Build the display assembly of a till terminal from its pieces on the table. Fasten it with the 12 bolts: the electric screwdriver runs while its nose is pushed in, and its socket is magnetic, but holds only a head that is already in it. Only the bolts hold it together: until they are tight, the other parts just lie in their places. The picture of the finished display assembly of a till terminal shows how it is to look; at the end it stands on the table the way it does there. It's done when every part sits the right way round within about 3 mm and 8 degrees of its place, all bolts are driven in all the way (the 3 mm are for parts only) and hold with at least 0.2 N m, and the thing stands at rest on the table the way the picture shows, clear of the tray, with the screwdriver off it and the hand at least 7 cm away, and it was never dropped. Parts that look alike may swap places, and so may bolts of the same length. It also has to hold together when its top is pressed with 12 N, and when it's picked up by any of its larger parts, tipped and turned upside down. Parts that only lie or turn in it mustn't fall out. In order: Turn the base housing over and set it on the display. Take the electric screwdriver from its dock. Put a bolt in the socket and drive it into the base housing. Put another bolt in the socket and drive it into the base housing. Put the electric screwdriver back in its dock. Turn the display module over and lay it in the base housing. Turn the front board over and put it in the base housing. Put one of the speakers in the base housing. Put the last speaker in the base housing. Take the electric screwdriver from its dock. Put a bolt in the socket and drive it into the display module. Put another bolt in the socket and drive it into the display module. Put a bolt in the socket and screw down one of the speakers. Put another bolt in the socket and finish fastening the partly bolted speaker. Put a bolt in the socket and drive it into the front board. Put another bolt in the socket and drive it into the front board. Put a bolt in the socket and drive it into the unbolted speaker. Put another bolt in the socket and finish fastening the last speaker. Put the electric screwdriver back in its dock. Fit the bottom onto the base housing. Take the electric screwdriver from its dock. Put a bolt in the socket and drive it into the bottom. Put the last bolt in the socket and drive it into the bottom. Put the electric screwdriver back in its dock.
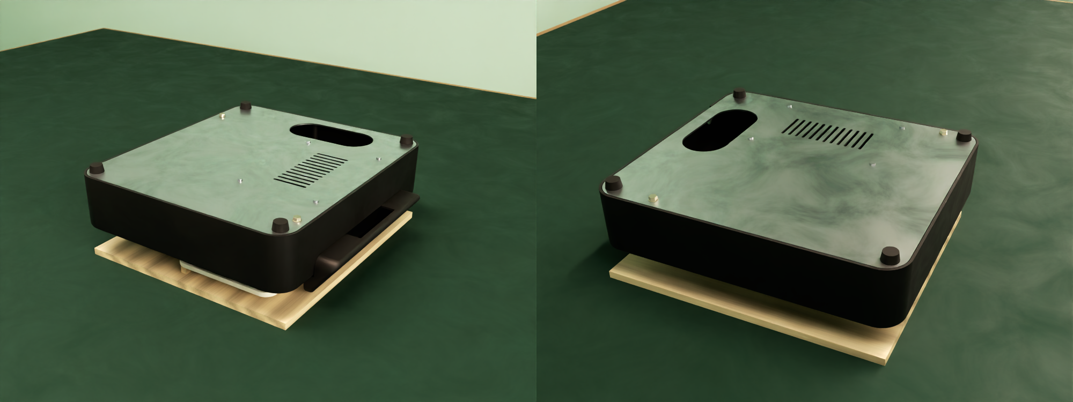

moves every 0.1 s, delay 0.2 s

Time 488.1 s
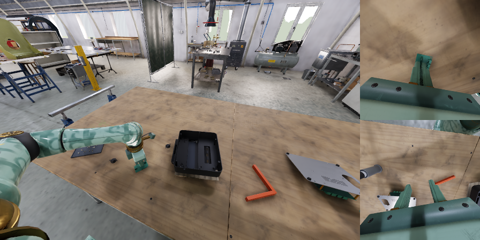C537 R614586270499600500400499504055e634547202 L452637336499600500550500413004e391565302 E522538

R483492510503515515510 L501469497499500499500
R479490512504518519500 L507464494497500496500
R477488513504519521500 L518463491496499492500
R476487513503519521500 L531465490494498487500
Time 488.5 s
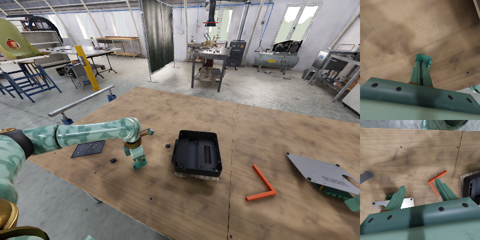C537 R609584273485599504403484519076e634547202 L452629335500600500550500413004e389561302 E522538

R477486514502519522500 L542467490492499483500
R477486514501518523500 L548469490491499480500e509497509
R476486513499517524505 L551469488491498479500
R476486513498516524500 L553469485491498478500
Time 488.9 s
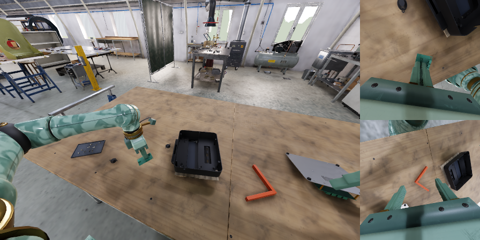C537 R599579279458589516421456543076e634547201 L464614331517598492550484415004e390558304 E522538

R477486513497515524497 L553470484490498478500
R478485514496515525500 L552471485490498478500
R478484513495514526500 L552471485490498478500
R478483512494512526500 L550470485490498478500
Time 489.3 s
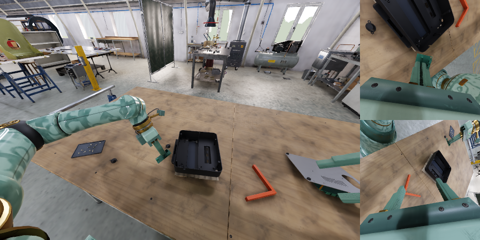C537 R589574285435572527453435560078e634549200 L486601326545587480543459420004e395560308 E522538

R478483511493510526500 L548469485490498478500
R479485511492508525500 L547471487490498479500
R479486511492507525500e497525507 L547472488490499479500e522518507
R478485512492507525500e494537509 L548471489490499479500
